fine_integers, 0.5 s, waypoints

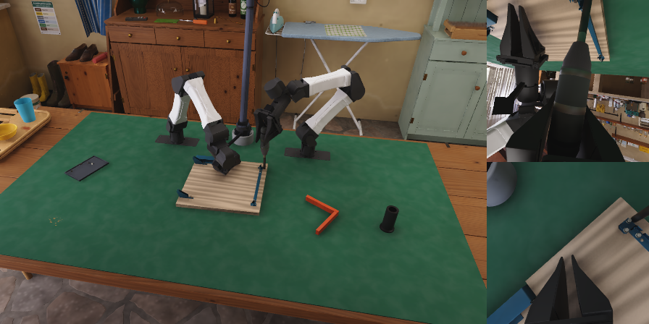R 210 18 30, -44 25 -86, 49 87 0, 12. L 239 116 154, 76 -43 -49, 50 86 3, 35. Camera 1441 267 916, -80 -15 -58, -18 98 0
21015,1754,2987,-6721,-25377,-1796,1241,23864,11608,15391,5677,20177,-2882,3497

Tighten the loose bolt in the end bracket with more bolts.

21017,1761,2981,-6736,-25370,-1795,1248,23844,11584,15426,5712,20157,-2858,2497
